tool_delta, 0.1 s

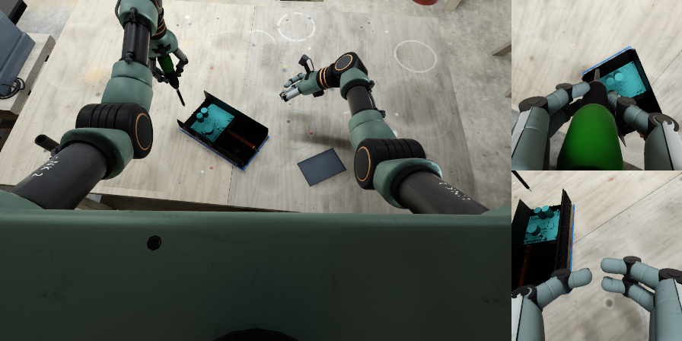R 97 682 548, -65 70 29, 56 17 81, 9, tips 0 -14 129, 12 12 131, -12 12 131. L -253 593 538, -4 100 0, 92 4 39, 20, tips 0 19 145, 12 -16 146, -12 -19 146. Base. Camera 830, 0 93 36, 100 0 0

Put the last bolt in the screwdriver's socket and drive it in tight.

R499501499500500500499t500501500i500500500m500500500 L499501499500500500485t500471486i500522489m500529485 B495445501
